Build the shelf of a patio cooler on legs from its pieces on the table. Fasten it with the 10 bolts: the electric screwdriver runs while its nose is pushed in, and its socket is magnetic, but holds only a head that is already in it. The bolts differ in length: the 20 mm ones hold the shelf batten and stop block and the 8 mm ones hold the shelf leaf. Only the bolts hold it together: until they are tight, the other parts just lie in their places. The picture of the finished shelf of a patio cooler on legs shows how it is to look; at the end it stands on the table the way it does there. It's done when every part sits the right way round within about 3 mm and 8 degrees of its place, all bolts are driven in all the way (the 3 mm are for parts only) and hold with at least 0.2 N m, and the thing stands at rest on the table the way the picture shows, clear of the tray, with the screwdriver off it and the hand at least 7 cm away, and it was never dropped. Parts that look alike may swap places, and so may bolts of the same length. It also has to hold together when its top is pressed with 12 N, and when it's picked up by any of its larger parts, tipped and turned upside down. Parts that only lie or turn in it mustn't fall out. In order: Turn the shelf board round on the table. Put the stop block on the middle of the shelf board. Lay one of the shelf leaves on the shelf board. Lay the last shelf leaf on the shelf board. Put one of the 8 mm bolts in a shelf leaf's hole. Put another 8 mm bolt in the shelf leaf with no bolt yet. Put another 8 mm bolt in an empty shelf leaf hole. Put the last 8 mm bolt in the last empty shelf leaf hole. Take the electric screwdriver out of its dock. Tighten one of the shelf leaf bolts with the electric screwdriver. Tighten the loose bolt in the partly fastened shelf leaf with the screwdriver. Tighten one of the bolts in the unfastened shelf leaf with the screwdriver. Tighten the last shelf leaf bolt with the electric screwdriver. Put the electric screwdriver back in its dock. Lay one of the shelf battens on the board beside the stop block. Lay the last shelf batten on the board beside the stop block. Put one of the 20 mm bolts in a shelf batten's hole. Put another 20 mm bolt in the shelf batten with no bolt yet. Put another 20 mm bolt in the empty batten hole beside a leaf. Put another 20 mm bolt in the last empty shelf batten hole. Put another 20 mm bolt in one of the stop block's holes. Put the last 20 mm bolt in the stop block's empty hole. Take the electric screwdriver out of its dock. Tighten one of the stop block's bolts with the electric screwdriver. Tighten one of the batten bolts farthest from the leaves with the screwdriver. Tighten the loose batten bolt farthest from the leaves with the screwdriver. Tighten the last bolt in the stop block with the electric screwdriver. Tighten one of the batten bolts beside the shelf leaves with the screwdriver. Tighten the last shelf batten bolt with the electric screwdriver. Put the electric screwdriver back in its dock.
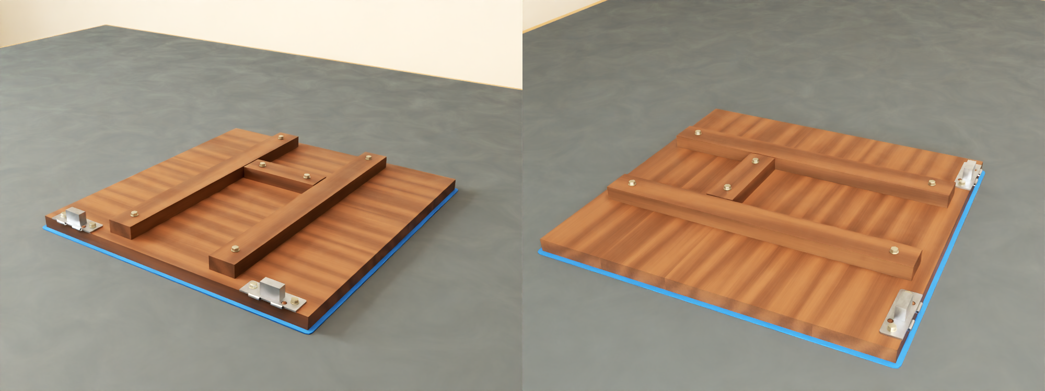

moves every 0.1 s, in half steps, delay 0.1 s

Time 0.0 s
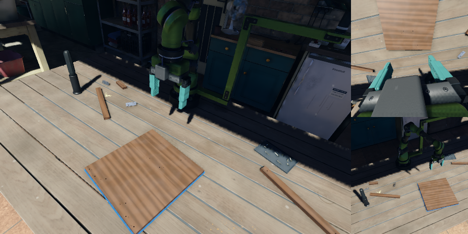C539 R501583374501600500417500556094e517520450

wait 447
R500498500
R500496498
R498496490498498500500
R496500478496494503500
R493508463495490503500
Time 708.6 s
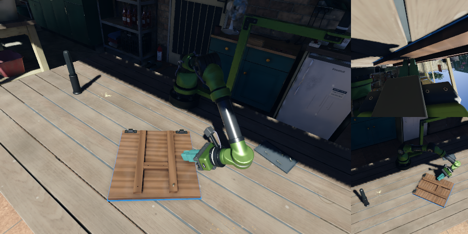C539 R519640371432558545444500417006e532564404

R480468512486502478500
R473472516483504475500
R469478518482504471500
R463484521480502471500
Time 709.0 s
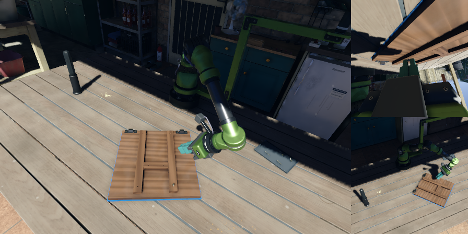C539 R516634373441570540443500418006e520551410

R462486526480504471500
R461488528480504469500
R459492529480504469500
R458494527480502471500
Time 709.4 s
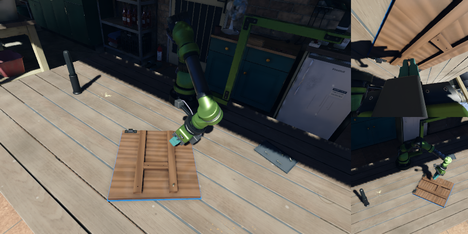C539 R508631378459586530441500419006e505538424

R458494527480502473500e451468573
R458494527480502473500
R458496527480502471500
R458498527480504471500
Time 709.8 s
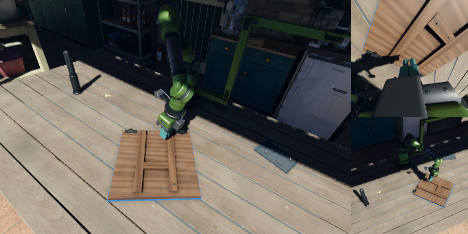C539 R498629385482597514439500420006e494531440

R458500525480504471500
R458502525480502471500
R456502525480502473500
R458504527480504473500
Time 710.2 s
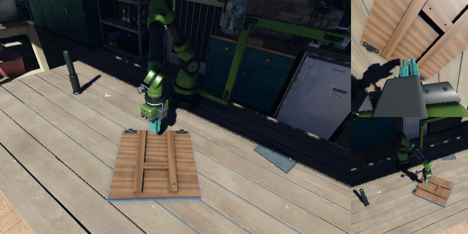C539 R490629389501600500438501422006e487528455

R458506527478504472500
R462508524478502474500e453524560
R466510523481502475500e459524551
R473514520483502477500e465524540
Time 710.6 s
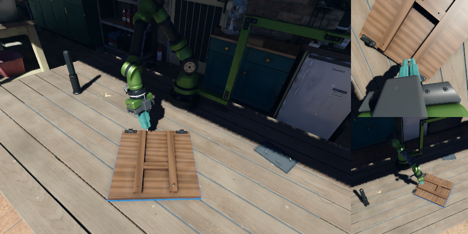C539 R480630396524595481436501423006e477531469

R480518514484502483500e471522528
R487518509489502488500e480516514
R493514505495500493500
R496508501e495504497
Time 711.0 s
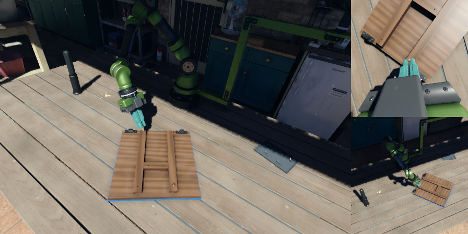C539 R475634399536588470435501424006e471536476

R498504500
hold
hold
hold
hold
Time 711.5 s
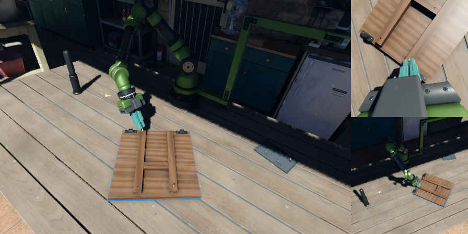C539 R475635399537588470435501424006e470536475

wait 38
R500504500
R500508500e500500490
R502512500502500498500
R500514500e499500486
R500510500
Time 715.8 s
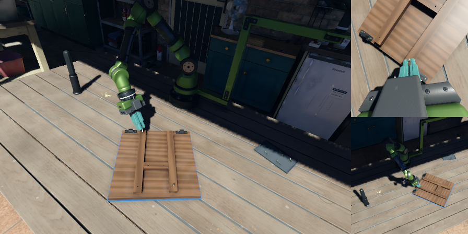C539 R475636399538588470436502424006e470537474

R500506500e506496489
R500506500
R500504500e504496491
R502502500
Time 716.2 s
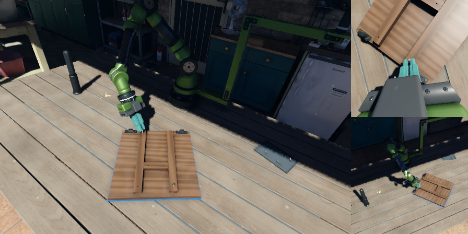C539 R475638399538588470435502424006e471536471

R504500497e508494490
R502500500
Re509494492
R500500502
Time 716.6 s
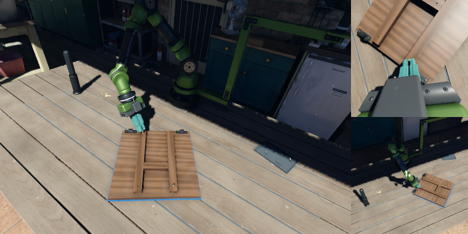C539 R475638399538588471435502424006e472535470

R498500502e507494495
hold
R496498501e507496493
R496498499
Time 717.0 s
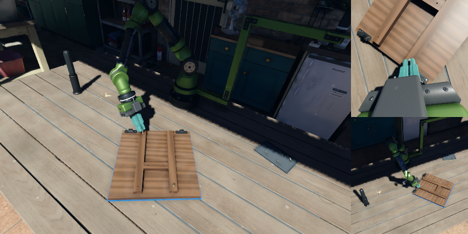C539 R475638399538588470435502424006e473534469

R498500498
R500500498
R502500498
R504500497
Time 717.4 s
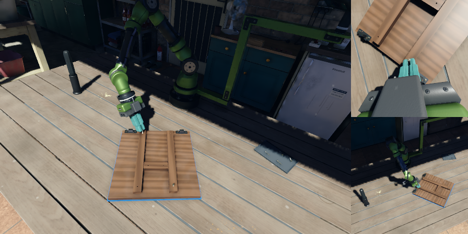C539 R475638399538588471436502424006e474534468

R504500499
R502500500
R500500500
R498502500
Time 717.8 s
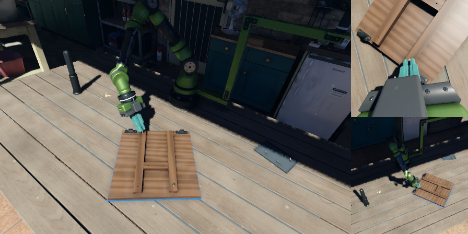C539 R475638399537588471435502424006e474534467

hold
hold
R500502500
hold
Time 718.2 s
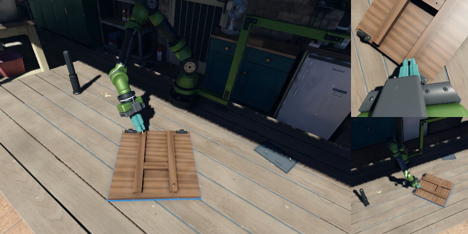C539 R475639399538588470435502424006e474534468

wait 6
R498500500500500500514
R498500500500500500504
hold
R500498500
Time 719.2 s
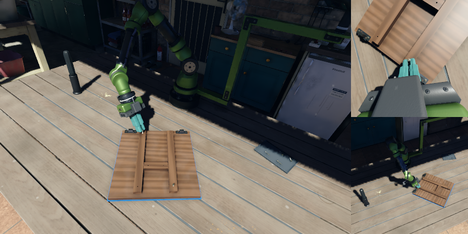C539 R475639399538588470435502424013e474534468

R500492500
R500482500500500500512
R500472500
R500470500
